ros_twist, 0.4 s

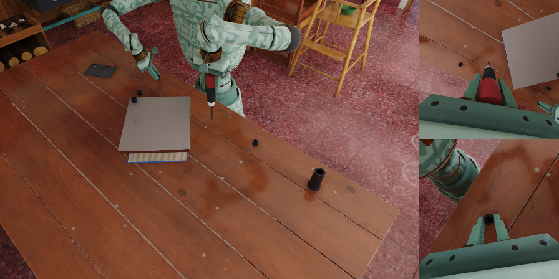R 346 -90 44, -30 30 -90, 71 71 0, 22. L 473 400 304, 0 0 -100, 25 -97 0, 37. Base. Camera 1098 976 972, -49 -46 -74, -68 74 -1

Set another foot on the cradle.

right_twist: {linear: {x: 0.037, y: 0.099, z: 0.097}, angular: {x: -0.02, y: -0.01, z: -0.25}}
right_gripper: {position: 0.020}
left_twist: {linear: {x: 0.000, y: 0.000, z: 0.000}, angular: {x: 0.00, y: 0.00, z: 0.00}}
left_gripper: {position: 0.000}
cmd_vel: {linear: {x: 0.000, y: 0.000}, angular: {z: 0.000}}
